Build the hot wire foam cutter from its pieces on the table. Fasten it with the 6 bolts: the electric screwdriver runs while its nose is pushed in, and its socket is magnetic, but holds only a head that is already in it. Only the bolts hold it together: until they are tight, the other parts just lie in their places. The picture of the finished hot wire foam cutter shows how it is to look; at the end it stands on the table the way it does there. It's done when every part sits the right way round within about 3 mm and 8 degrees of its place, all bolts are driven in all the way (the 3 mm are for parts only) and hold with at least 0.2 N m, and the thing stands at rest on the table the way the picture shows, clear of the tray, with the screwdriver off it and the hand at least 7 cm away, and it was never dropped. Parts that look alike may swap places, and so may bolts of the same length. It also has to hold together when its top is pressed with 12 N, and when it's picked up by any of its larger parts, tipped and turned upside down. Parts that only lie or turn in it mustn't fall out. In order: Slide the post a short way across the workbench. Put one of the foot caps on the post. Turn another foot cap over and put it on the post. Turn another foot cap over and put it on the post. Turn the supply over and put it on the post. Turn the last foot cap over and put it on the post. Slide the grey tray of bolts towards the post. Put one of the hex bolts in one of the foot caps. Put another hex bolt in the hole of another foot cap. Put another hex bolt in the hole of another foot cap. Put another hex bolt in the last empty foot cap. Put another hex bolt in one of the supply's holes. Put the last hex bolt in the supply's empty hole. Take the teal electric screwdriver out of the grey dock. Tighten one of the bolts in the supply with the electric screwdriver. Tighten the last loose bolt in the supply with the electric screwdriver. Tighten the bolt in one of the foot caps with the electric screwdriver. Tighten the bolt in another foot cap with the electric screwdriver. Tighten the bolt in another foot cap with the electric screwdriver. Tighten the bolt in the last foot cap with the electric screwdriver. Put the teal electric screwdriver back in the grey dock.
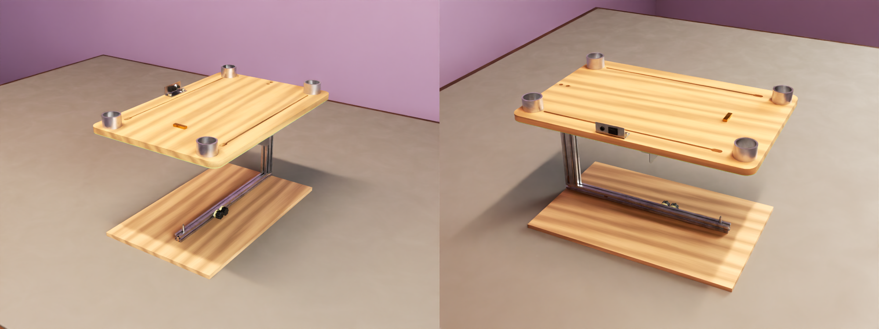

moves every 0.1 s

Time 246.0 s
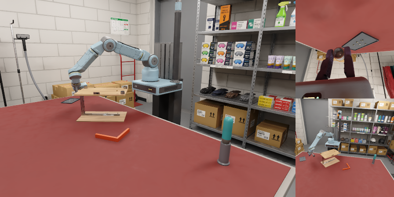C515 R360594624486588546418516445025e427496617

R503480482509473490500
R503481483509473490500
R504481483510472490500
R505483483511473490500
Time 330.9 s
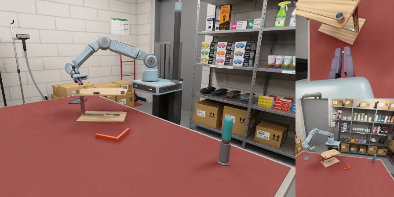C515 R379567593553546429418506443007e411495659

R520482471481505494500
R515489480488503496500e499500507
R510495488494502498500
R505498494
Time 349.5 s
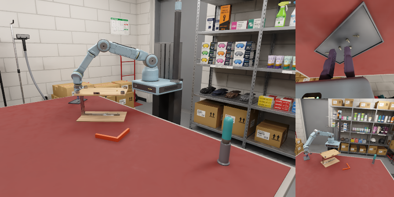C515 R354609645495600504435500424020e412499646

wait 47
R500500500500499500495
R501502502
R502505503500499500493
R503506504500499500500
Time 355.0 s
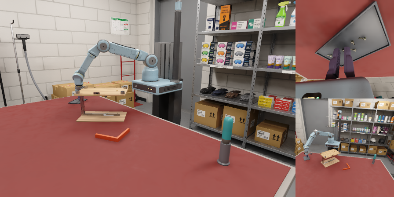C515 R356612647495600504437500422011e412499648

hold
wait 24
R500502500
R501505500
R501506500
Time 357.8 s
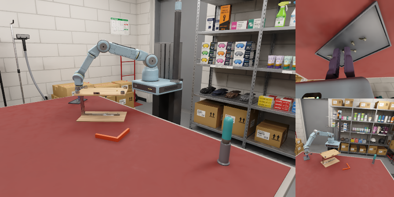C515 R356613647495600504437500422011e412500648

hold
hold
hold
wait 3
R500500500500500500497
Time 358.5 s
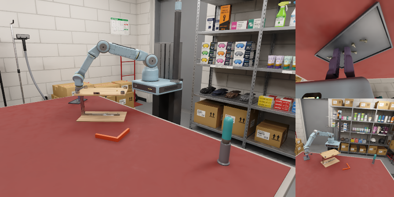C515 R356614647495600504437500422011e411501648

hold
hold
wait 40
R501498500
R501493500
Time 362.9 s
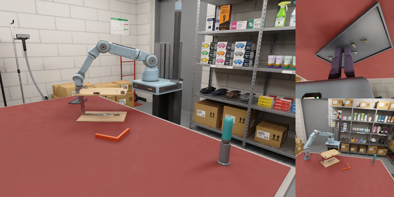C515 R356614647495600504437500422007e411500648

R503486498
R508481495500500498500
R514476491499500496500
R523474486498499493500
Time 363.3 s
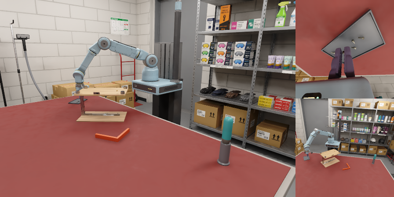C515 R360606645498600504437501422007e414493647

R530473481497499490500
R535474477496499487500
R537476475495498485500
R539476474493498483500
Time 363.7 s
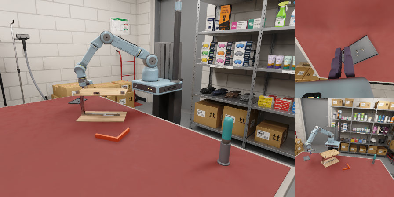C515 R374594635515599497440507421007e419483646

R540476474493498483500
R541477473492498482500
R542478472491499482500
R541479473490499482500
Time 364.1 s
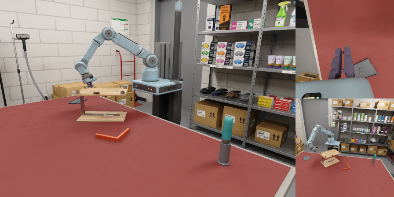C515 R391584624539591487444512418007e423477647

R542480473489499483500e502494510
R541481472489500483500
R541481472489501483500
R542482471488501483500
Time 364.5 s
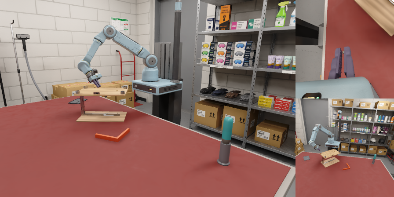C515 R409576611560575473447512416007e424474650

R542483472487502484500
R541484473487503485500
R541485472487503486500
R541486472487504487500
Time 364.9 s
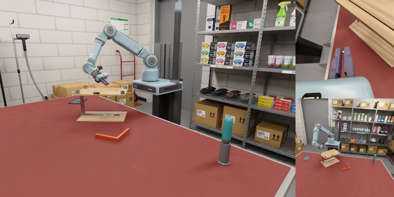C515 R427569599573554458446508416007e424474652

R541486473488505488500
R541486472488505489500
R538488472489505491500e495506500
R533492476492504493500
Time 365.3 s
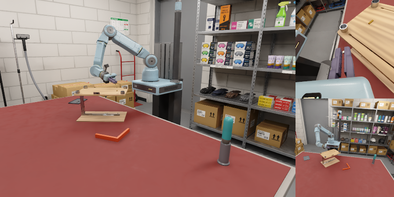C515 R444563586576534445441502419007e423475652

R527495481494503495500
R519498487497502497500
R511500492
R505500497
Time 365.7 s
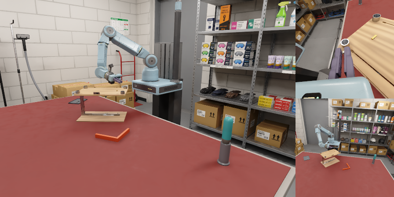C515 R453561580576528441439501421007e422476650

hold
hold
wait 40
R501500499
R504500497
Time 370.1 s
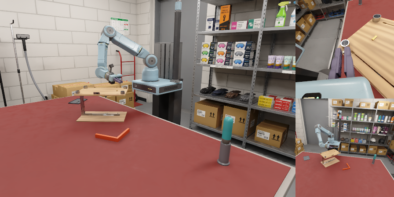C515 R453561580576528441439501421007e422476650

R509500494
R513500489499500500500
R516500486
R514502489
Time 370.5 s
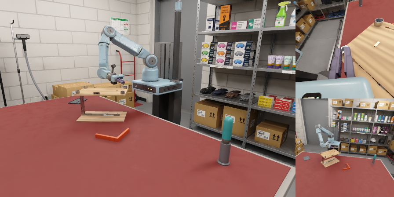C515 R458561576576527441439500421007e423477646

R511505492
R506507496
R502508498
hold
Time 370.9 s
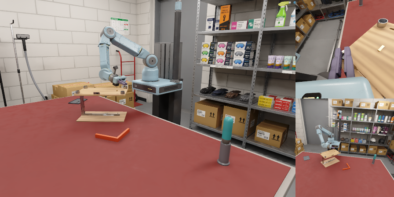C515 R462564573576527441439500421007e422479643

R499502500
hold
hold
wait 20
R500501501499500498500
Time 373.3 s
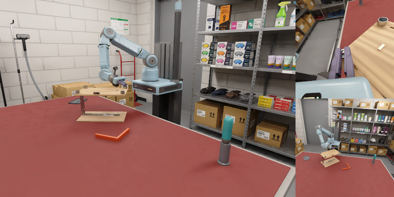C515 R461565573576527441439500421007e422479643

hold
hold
hold
hold
hold
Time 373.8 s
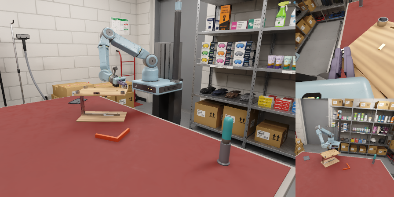C515 R461565573576525441439500421007e421481644

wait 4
R500500500500500500505
hold
hold
hold
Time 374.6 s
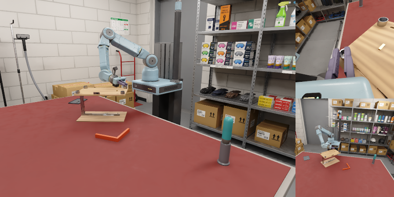C515 R461565573576525441439500421012e421481644

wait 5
R501498500
R500495499500500500508
R498494497
R497494496500500500511
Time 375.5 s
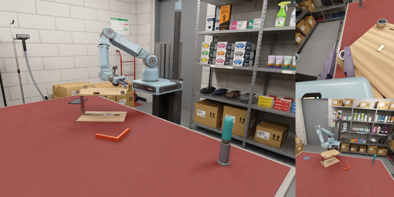C515 R461563573576525441439500421020e422479644

R496495494
R495496494
hold
hold
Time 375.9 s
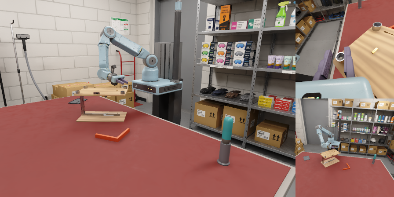C515 R459562571576525441439500421030e423478643

hold
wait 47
R499499500
R496497503501500500500
R491496508503500500503
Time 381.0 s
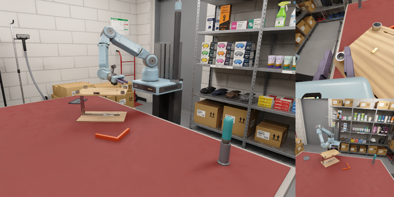C515 R459561571576525441439501421030e423478643

R483496515507500499500
R475498521512500499493
R469502526517501499500
R465506530521502499496
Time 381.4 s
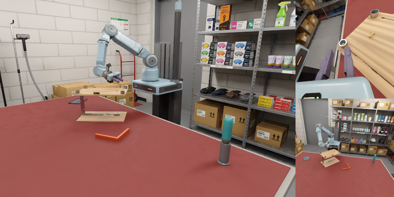C515 R449560580577534445438515423026e426472646

R462510532524504499500
R461512533525505500500
R461514533525506502500
R461515533525508503500
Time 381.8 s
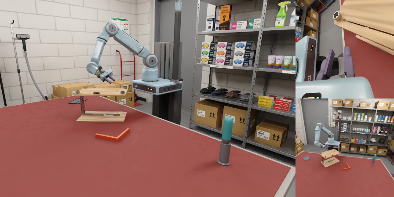C515 R432565595573552456433541438025e428470646

R462516532525510503500
R462517531525511504497
R461520530524513506500
R461521530523514507500
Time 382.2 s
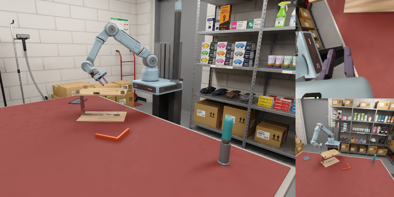C515 R416572609563570466423555469022e428471642

R462520531522515507500
R462520531521516508500
R461520532521517509500e496512493
R461521531519518509503
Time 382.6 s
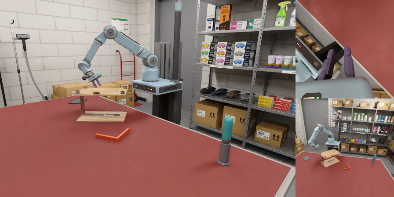C515 R402580621551583476415552501022e427475639

R461521531518519510503
R461521531517519511497
R460522531515519511500
R461522531513519511500
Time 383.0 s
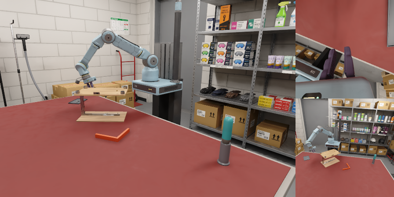C515 R385588635533594488414535537020e423483635

R462523530512518512500
R463525528511517512500
R463527528509516511500
R464527529508515510500
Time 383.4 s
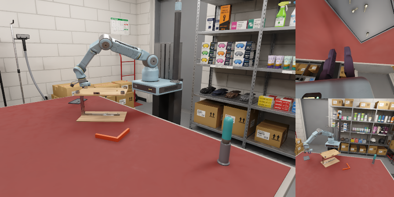C515 R367600650514599499426511566020e418495634

R470523525506511508500
R476520519503507506500
R483514514501504504500
R489510510501502502500
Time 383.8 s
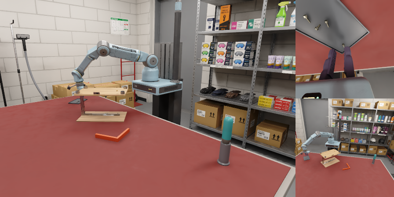C515 R356608659506600504434501575020e413506637

hold
hold
R500500500
hold
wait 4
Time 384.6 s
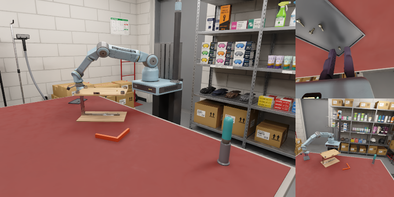C515 R355609660506600505434500575020e413507638

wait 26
R500501500500500500495
R502503498
R504504497500499500491
R504505496500498500500
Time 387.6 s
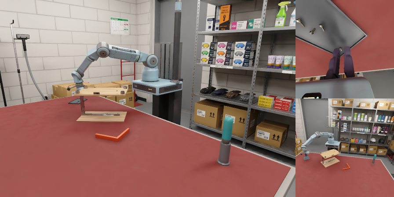C515 R356610659506600505434500575011e413508637

R504505496500498501500
R503504497
hold
hold
hold
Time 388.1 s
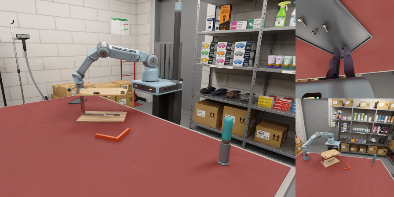C515 R357612658505600505433500574011e413508636

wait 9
R500502500
R500505500
R500507500
hold
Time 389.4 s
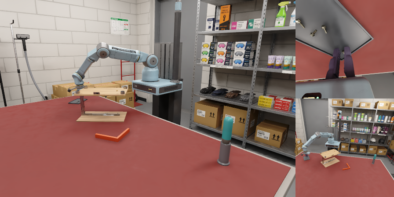C515 R357614658505600505433500574011e413509637

hold
hold
hold
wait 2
R500500500500500500497
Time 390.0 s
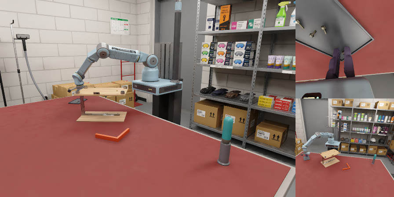C515 R357614658505600505433500574011e413509637

R500500500500500500505
hold
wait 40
R500497500
R500491500
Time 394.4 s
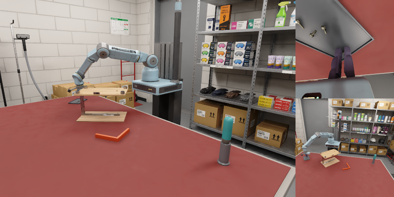C515 R357613658505600505433500574007e413509637

R502484496
R504478490499499499500
R506472480496497498500
R509469471494494497500
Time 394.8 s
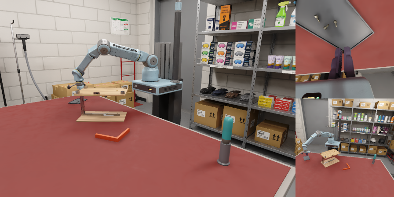C515 R358604654506600502431502572007e416501635

R510467464491492496500
R512468459489490495500
R513469459487489495500
R514470458486488496500
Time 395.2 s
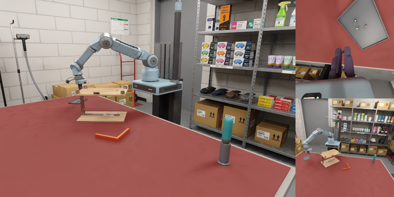C515 R363590637512599488422517560007e421489634

R514471458484488497500
R514472458483488497500
R514472457482488499500
R514473454481488500500
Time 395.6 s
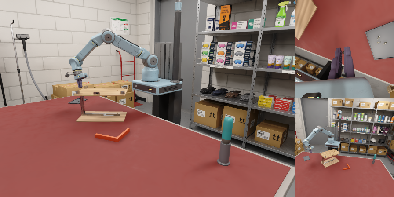C515 R369578618519593467413531539007e424481637

R515473453480488501500
R514474453480488502500
R515475452479489503500
R515477451478490505500
